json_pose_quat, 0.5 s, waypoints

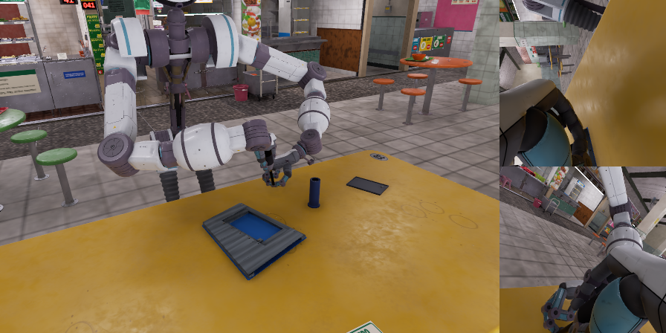R 481 191 933, -23 25 -94, -67 66 34, 21, tips 22 32 152, 35 69 154, 8 78 154. L 458 230 809, 59 -59 -55, 71 71 0, 0, tips 26 -51 133, 28 -66 135, 9 -55 81. Base. Camera 1529 -368 1458, -83 38 -42, 43 90 -3
{"right": {"position": [0.481, 0.191, 0.933], "rotation": [0.057, 0.380, -0.909, -0.162], "gripper": 0.021, "thumb": [0.022, 0.032, 0.152], "index": [0.035, 0.069, 0.154], "middle": [0.008, 0.078, 0.154]}, "left": {"position": [0.458, 0.230, 0.809], "rotation": [0.439, 0.337, 0.813, -0.182], "gripper": 0.000, "thumb": [0.026, -0.051, 0.133], "index": [0.028, -0.066, 0.135], "middle": [0.009, -0.055, 0.081]}, "base": [0.000, 0.000, 0.000]}

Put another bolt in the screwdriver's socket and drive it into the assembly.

{"right": {"position": [0.479, 0.189, 0.934], "rotation": [0.056, 0.380, -0.909, -0.162], "gripper": 0.006, "thumb": [0.019, 0.060, 0.143], "index": [0.034, 0.065, 0.152], "middle": [0.007, 0.056, 0.143]}, "left": {"position": [0.458, 0.229, 0.809], "thumb": [0.026, -0.053, 0.132], "index": [0.029, -0.064, 0.133]}}
